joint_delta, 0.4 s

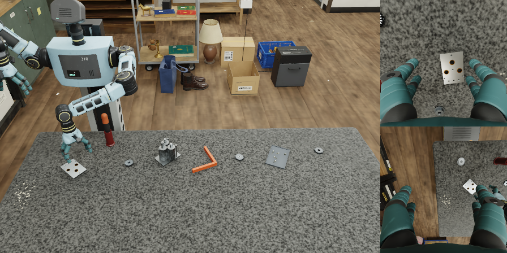R joints -9 143 32 108 -36 86 126, 389 -224 381, 0 0 -100, 0 100 0, 112, tips 19 -66 131, 19 66 131, -19 66 131, -19 -66 131. L joints 92 14 -101 79 -95 81 16, 529 39 113, 12 8 -99, 65 -76 1, 91, tips 19 54 131, 19 -53 131, -19 -53 131, -19 53 131. Torso joints 652. Base. Camera 1597 554 1146, -77 1 -63, 2 100 0

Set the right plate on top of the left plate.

R500500500501500500500500 L406395504332526456515501i500500500m500500500r500500500 B500500500
